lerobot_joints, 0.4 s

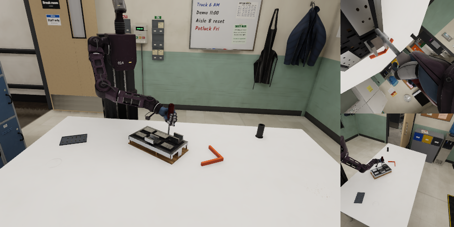R joints 49 9 -86 73 -25 -33 -14, 593 117 172, 98 -6 -16, 0 95 -32, 0, tips 31 52 87, 16 28 63, 5 28 64, -7 24 62, -17 23 61. Torso joints 775. Base. Camera 1461 -366 671, -81 43 -41, 46 89 2
{"j1.pos": 48.9, "j2.pos": 8.9, "j3.pos": -85.9, "j4.pos": 73.5, "j5.pos": -24.7, "j6.pos": -33.4, "j7.pos": -14.4, "grip.pos": 0, "thumb_x.pos": 30.8, "thumb_y.pos": 51.7, "thumb_z.pos": 87.2, "index_x.pos": 16.0, "index_y.pos": 27.8, "index_z.pos": 62.7, "middle_x.pos": 4.5, "middle_y.pos": 28.0, "middle_z.pos": 63.6, "ring_x.pos": -7.1, "ring_y.pos": 23.7, "ring_z.pos": 61.6, "little_x.pos": -17.4, "little_y.pos": 22.9, "little_z.pos": 60.6, "t1.pos": 774.8, "forward.pos": 0.0, "left.pos": 0.0, "turn_left.pos": 0.0}

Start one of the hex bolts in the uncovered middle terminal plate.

{"j1.pos": 43.1, "j2.pos": 11.2, "j3.pos": -80.3, "j4.pos": 75.7, "j5.pos": -38.4, "j6.pos": -30.3, "j7.pos": -7.5, "grip.pos": 0, "thumb_x.pos": 28.6, "thumb_y.pos": 61.6, "thumb_z.pos": 81.3, "index_x.pos": 16.9, "index_y.pos": 38.8, "index_z.pos": 44.8, "middle_x.pos": 5.5, "middle_y.pos": 35.3, "middle_z.pos": 40.8, "ring_x.pos": -7.5, "ring_y.pos": 33.7, "ring_z.pos": 37.6, "little_x.pos": -19.2, "little_y.pos": 33.8, "little_z.pos": 37.0, "t1.pos": 775.0, "forward.pos": 0.0, "left.pos": 0.0, "turn_left.pos": 0.0}
